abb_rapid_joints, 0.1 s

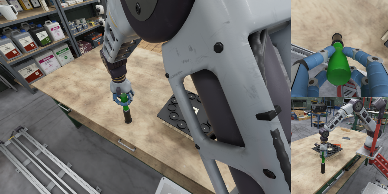R joints -61 42 92 -3 47 126, 552 525 194, 2 -4 -100, 46 -89 4, 12, tips 22 -15 144, 18 13 145, -18 5 142, -18 -6 143. Torso joints 475. Base. Head 30 48. Camera 247 229 684, 58 33 -74, 50 -87 0
MoveAbsJ [-60.9,42.5,92.1,-3.1,46.8,125.7], vmax, fine, tool0;
g_MoveTo 12.1;
Set_thumb [21.6,-14.9,143.9];
Set_index [18.4,13.2,144.9];
Set_middle [-18.4,4.7,141.6];
Set_ring [-18.4,-6.1,142.7];
Set_torso [475.0];
Set_base [0.0,0.0,0.0];
Set_head [29.7,48.0];

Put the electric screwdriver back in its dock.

MoveAbsJ [-60.8,42.5,92.0,-3.0,46.9,125.6], vmax, fine, tool0;
g_MoveTo 13.1;
Set_thumb [20.9,-15.2,143.7];
Set_index [18.4,13.6,144.6];
Set_middle [-18.4,5.5,141.2];
Set_ring [-18.4,-6.4,142.4];
